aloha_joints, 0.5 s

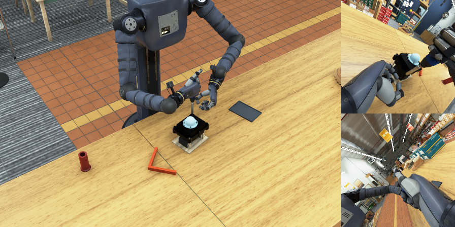R joints 28 20 -10 86 120 -93 14, 444 -101 275, -77 64 -1, 64 76 14, 0, tips 68 94 79, 21 36 74, 6 28 64, -11 27 63, -27 39 74. L joints 40 29 -69 101 46 -26 86, 483 -93 105, -21 -89 -41, -97 14 18, 3, tips 18 -34 106, 18 -61 108, 6 -43 74, -10 -40 66, -22 -39 59. Torso joints 681. Base. Camera 1607 -1094 1415, -60 44 -67, 60 80 -1
[0.704, 0.515, -1.205, 1.764, 0.796, -0.462, 1.499, 0.03, 0.018, -0.034, 0.106, 0.018, -0.061, 0.108, 0.006, -0.043, 0.074, -0.010, -0.040, 0.066, -0.022, -0.039, 0.059, 0.487, 0.358, -0.169, 1.497, 2.095, -1.630, 0.239, 0.00, 0.068, 0.094, 0.079, 0.021, 0.036, 0.074, 0.006, 0.028, 0.064, -0.011, 0.027, 0.063, -0.027, 0.039, 0.074, 0.681, 0.000, 0.000, 0.000]

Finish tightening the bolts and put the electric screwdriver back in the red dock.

[0.707, 0.513, -1.206, 1.760, 0.801, -0.461, 1.497, 0.03, 0.018, -0.034, 0.106, 0.018, -0.060, 0.108, 0.006, -0.044, 0.074, -0.010, -0.040, 0.065, -0.021, -0.039, 0.059, 0.477, 0.353, -0.171, 1.485, 2.094, -1.629, 0.234, 0.00, 0.064, 0.096, 0.080, 0.022, 0.037, 0.069, 0.005, 0.031, 0.059, -0.011, 0.029, 0.058, -0.028, 0.039, 0.070, 0.681, 0.000, 0.000, 0.000]
